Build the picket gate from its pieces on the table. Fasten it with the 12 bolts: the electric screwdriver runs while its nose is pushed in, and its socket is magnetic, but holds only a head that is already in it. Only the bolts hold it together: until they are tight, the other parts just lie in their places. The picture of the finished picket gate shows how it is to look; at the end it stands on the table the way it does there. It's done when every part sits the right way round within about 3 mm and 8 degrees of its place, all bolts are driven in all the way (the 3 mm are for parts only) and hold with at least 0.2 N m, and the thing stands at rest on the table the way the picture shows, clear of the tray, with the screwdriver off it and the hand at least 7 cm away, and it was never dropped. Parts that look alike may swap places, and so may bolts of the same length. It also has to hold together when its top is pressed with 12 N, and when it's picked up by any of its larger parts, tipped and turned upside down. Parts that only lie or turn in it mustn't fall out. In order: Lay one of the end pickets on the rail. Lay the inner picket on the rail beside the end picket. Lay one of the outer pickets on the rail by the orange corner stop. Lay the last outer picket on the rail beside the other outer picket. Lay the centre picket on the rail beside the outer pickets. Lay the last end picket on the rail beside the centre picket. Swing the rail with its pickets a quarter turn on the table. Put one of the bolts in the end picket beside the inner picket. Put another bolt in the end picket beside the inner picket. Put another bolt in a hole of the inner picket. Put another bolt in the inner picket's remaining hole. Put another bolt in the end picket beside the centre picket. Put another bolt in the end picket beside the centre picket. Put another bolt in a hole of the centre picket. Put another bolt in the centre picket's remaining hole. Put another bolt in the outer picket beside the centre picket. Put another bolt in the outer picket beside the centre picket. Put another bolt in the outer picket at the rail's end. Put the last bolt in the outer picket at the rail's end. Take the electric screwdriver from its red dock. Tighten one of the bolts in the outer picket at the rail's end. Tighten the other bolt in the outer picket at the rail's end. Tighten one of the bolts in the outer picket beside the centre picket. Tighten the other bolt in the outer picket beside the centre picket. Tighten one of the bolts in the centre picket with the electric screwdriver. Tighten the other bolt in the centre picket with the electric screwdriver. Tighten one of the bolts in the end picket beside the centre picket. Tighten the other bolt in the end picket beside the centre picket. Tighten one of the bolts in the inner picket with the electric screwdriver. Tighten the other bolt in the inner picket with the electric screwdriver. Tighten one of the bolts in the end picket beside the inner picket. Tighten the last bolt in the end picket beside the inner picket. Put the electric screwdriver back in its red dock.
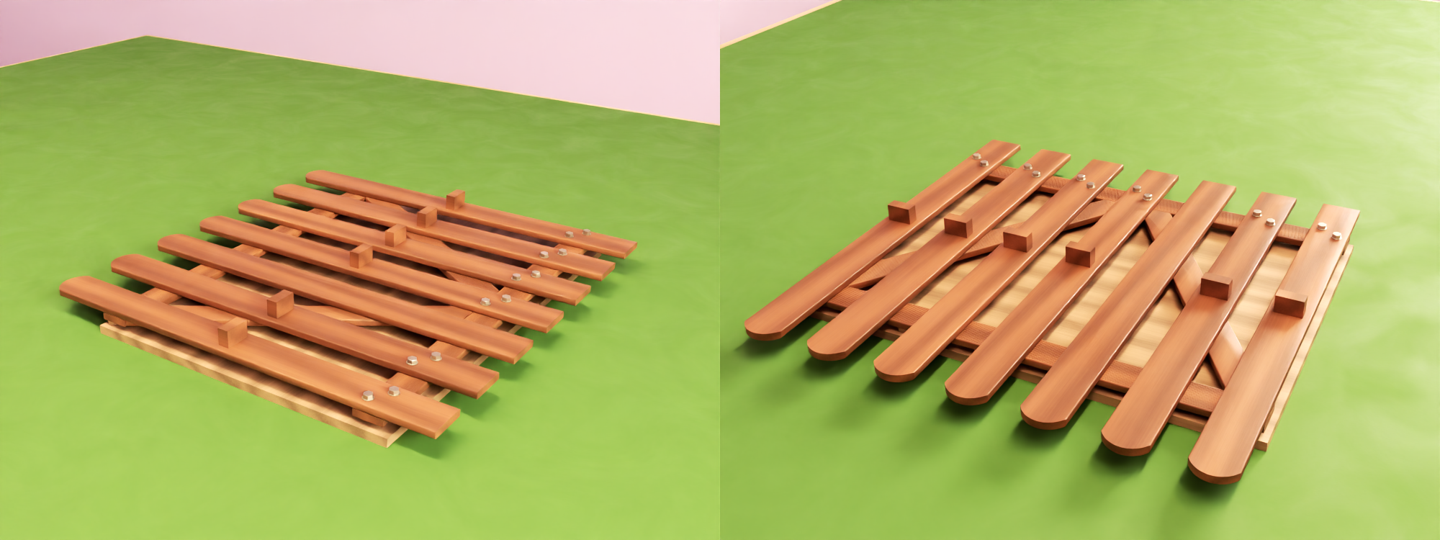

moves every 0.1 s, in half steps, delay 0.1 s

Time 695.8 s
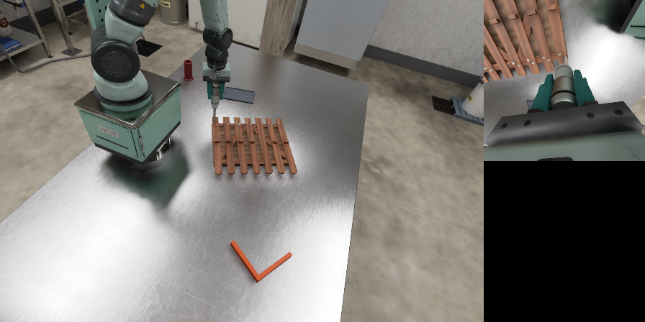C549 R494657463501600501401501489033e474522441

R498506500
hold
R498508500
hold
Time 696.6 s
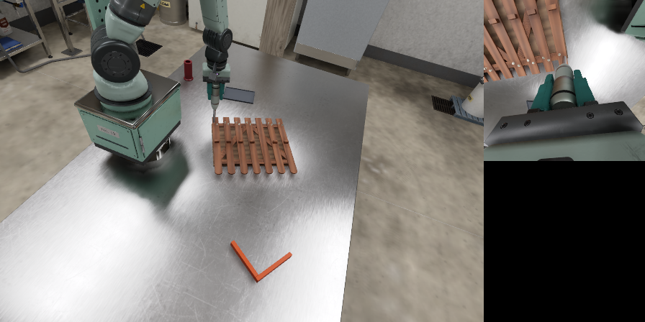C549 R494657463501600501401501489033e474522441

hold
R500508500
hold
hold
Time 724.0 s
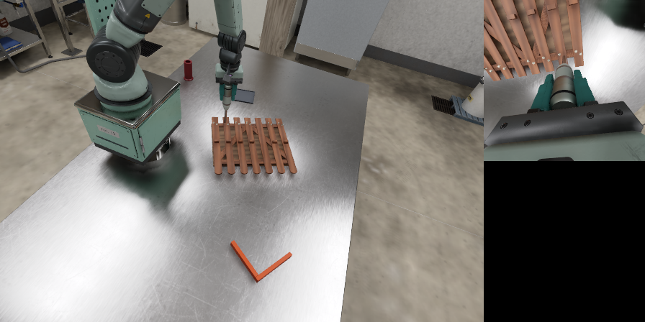C549 R505657464501600502401501489033e483527431

hold
hold
hold
hold
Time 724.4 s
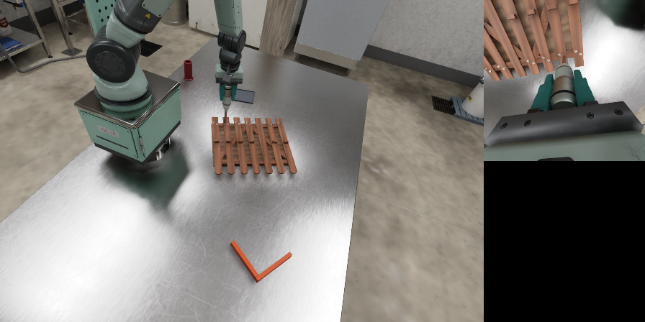C549 R505658464501600502401501489033e483527431

hold
R498508498
hold
hold
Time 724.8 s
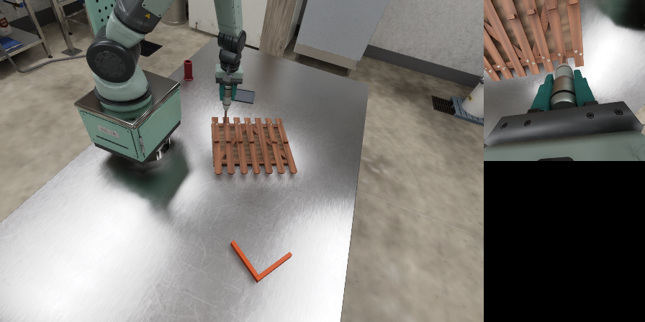C549 R505658464501600502401501489033e483527431

hold
hold
hold
hold
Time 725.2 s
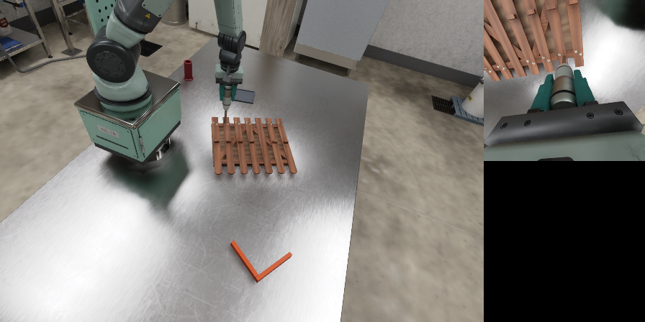C549 R505658464501600502401501489033e483527431

R498508498
hold
hold
hold
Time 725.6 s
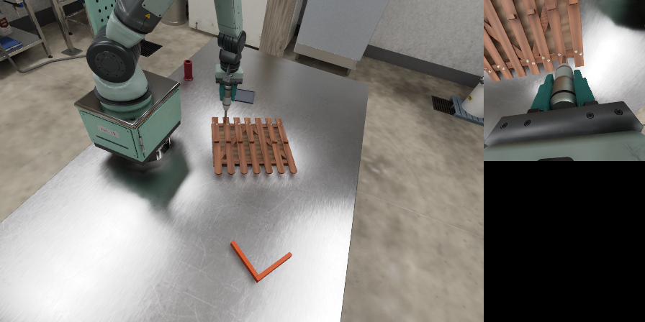C549 R505658464501600502401501489033e484527431

hold
hold
R498508498
hold
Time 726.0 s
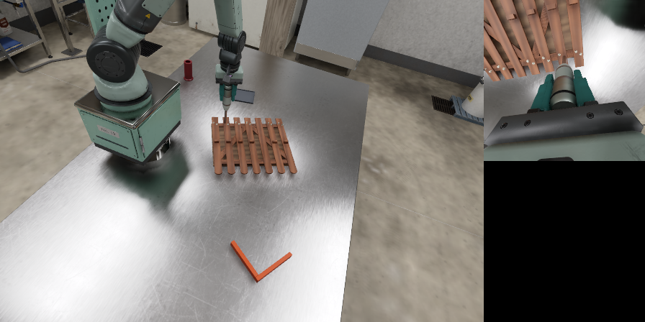C549 R505658464501600502401501489033e484527431

hold
hold
hold
hold
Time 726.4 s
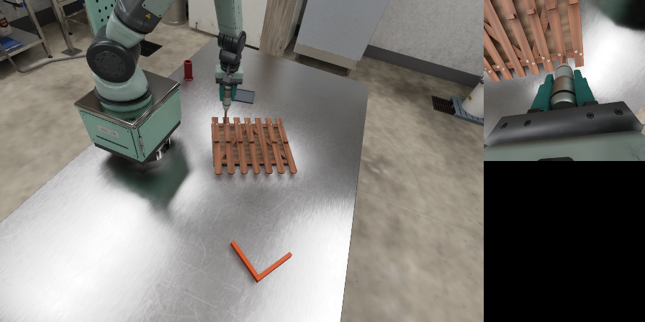C549 R505658464501600502401501489033e484527431

hold
R498508498
hold
hold
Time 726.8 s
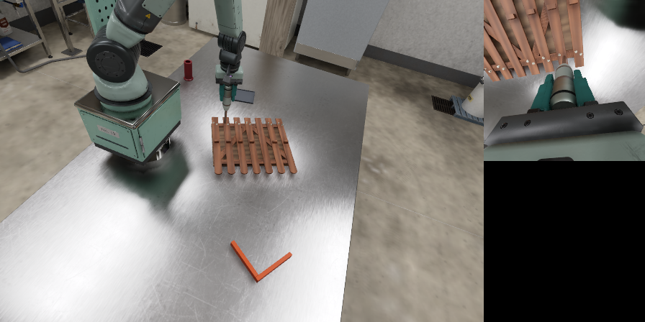C549 R505658464501600502401501489033e484527431

hold
hold
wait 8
Re500502516
hold
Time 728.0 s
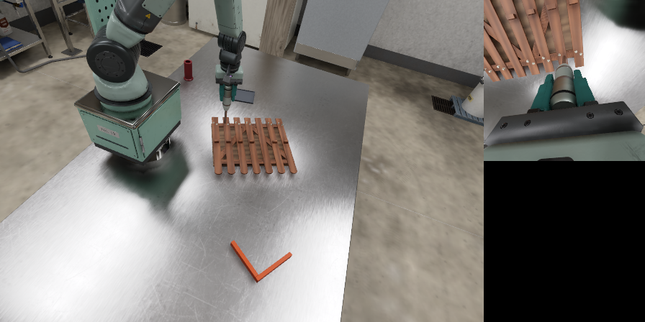C549 R505658464501600502401501489033e484527431

hold
hold
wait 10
R498504500
R498498500
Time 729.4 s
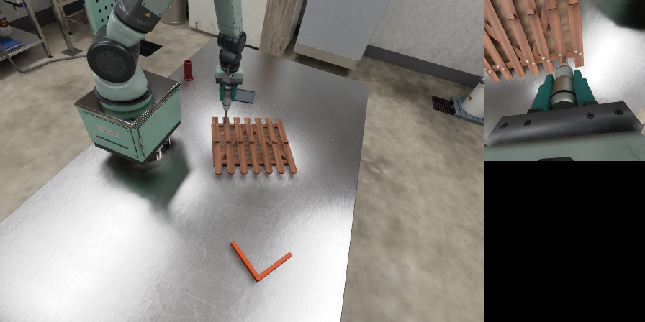C549 R505658464501600502401501489033e483527433

R498494498502500502500
R499498490508500501500
R500502482516500502500
R501504474522500504500
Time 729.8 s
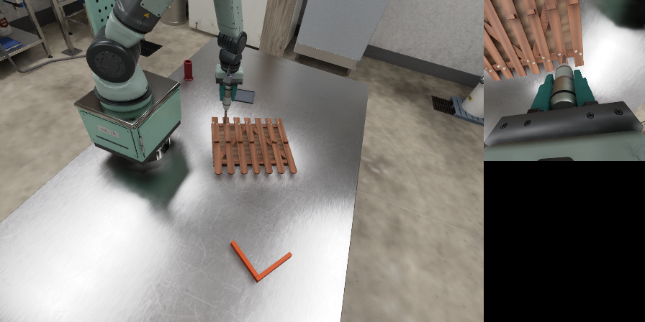C549 R505657463500600505401501489033e483527430

R503506470524500504500
R503506472524500504500
R503506470524500504500
R501508470524500504500
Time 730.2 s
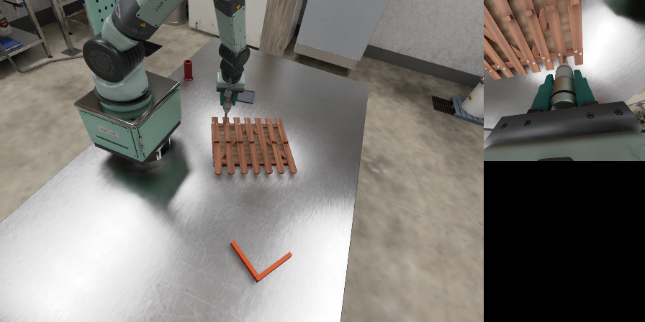C549 R506658457498597524401500489033e486529412

R501508472522500504500
R503508474520500502500
R504508476518500502500
R502506480514500503500
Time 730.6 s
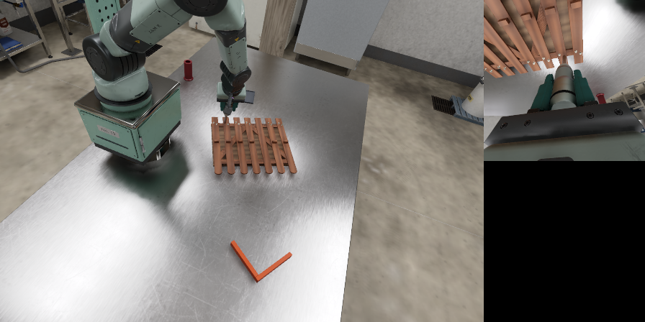C549 R507660452496591541401500490033e487538388

R501502488508500501500
R500496496
R500490500
R500488498
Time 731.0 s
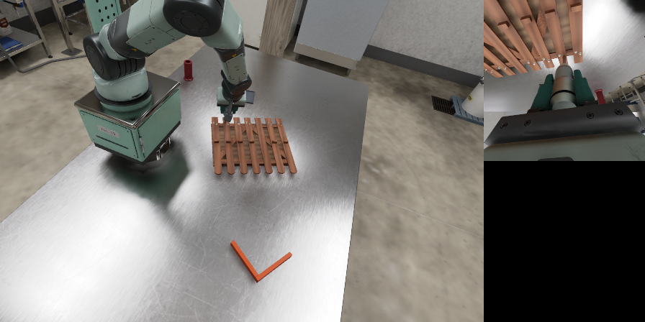C549 R507660449495589546401500490033e486544378

R500486500
R504486504496500498500
R511484511488500499500
R520482520480500498500
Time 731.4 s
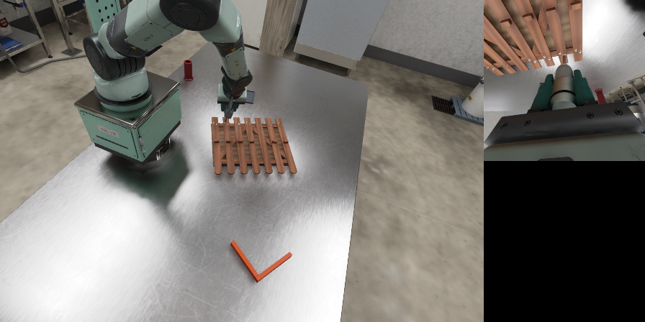C549 R507657450496590544401500490033e485541379

R529478529474500497500
R536474535469500495500
R536474539465500495500
R534478539468500497500
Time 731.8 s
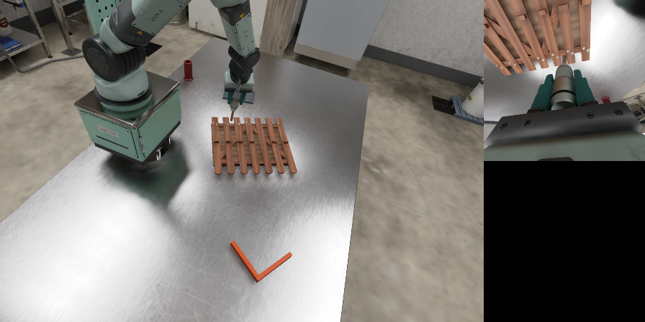C549 R514653456498597525401500490033e486532399

R530482537472500497500
R525488530476500496500
R516492521481500496500
R511496513490500497500
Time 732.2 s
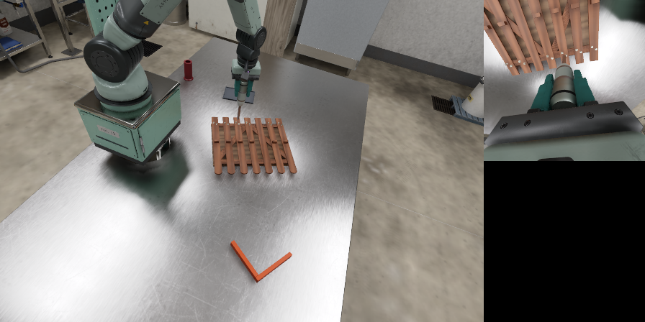C549 R519650463500600505401500489033e486529418

R507498507494500499500
hold
hold
hold
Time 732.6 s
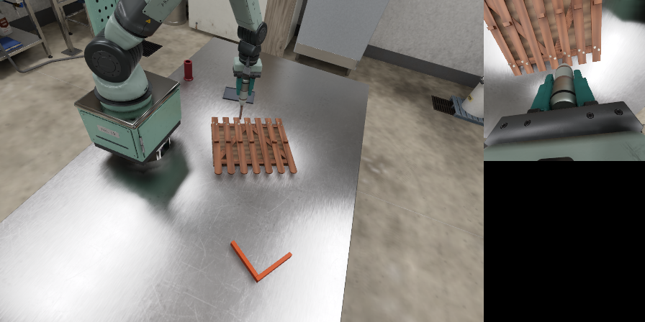C549 R520650464501600501401501490033e486529423

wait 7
R500500498
R498506496
R495512492
R495516494
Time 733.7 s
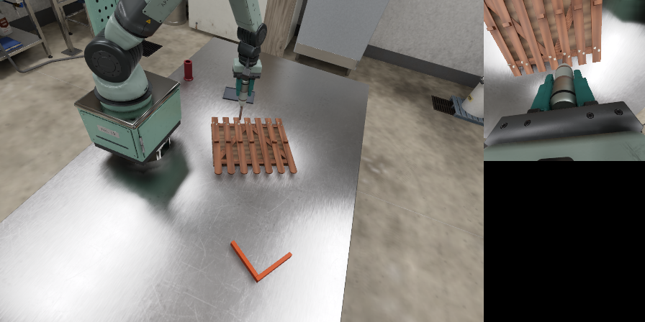C549 R520651464501600501401501489033e487529423

R500518498
R500520500
R500518500
R500512502
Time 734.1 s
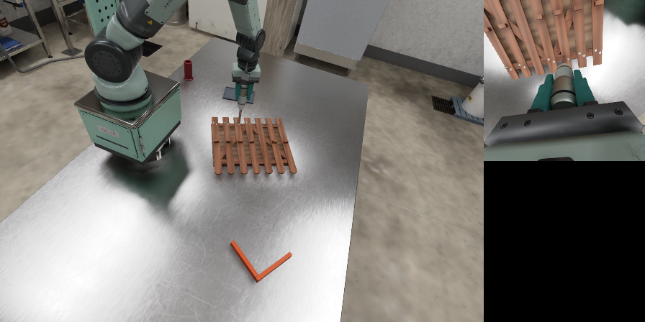C549 R520655463501600501401501489033e489531424

hold
R500502500
R500498502
hold
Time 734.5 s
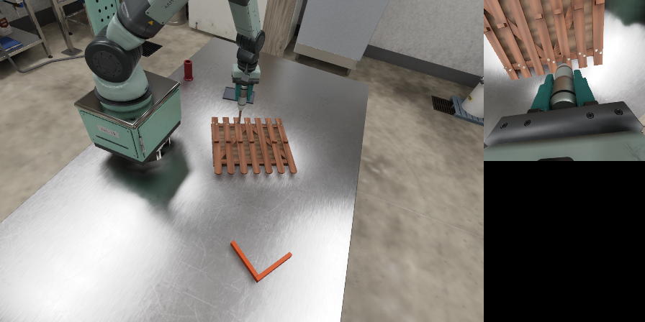C549 R520656464501600501401501490033e489532425

R502500502
hold
hold
hold
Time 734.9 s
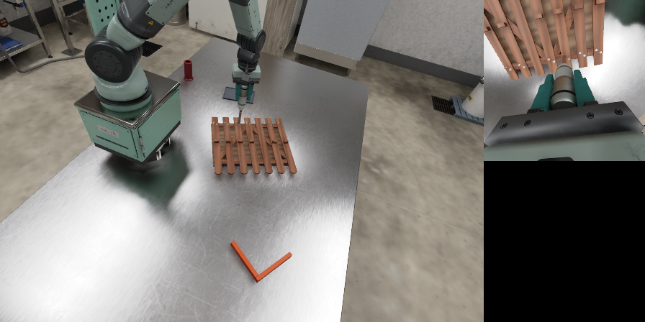C549 R520656464500600501401500489033e489532425

R500498500
hold
hold
hold
hold
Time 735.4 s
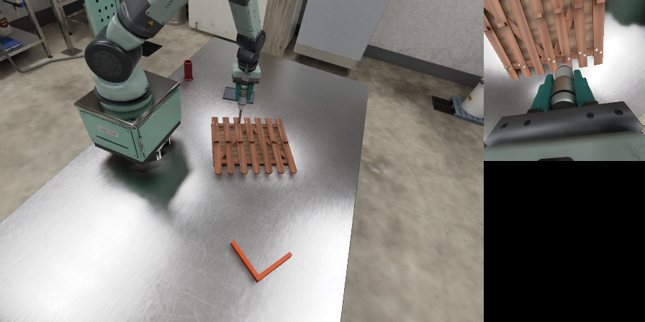C549 R520655464501600501401501489033e489532425

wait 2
Re497498506
R500500500
R500504500
R500508498
